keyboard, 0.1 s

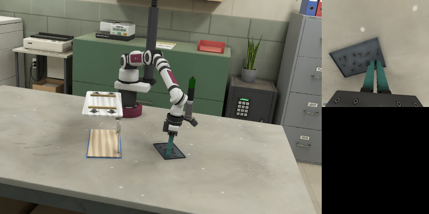R 90 653 1342, -8 100 0, -5 0 -100, 6. Camera 669, 3 32 95, 100 -9 0

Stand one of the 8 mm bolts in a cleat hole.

> a1 r4 x6
